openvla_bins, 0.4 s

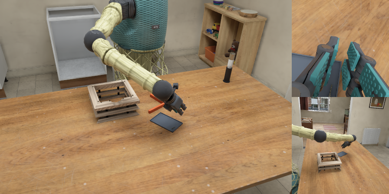R 173 60 1241, 44 38 81, 72 40 -57, 17. Base. Camera 816, 1 -84 -54

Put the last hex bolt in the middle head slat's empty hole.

100 162 110 135 131 116 28 128 128 128
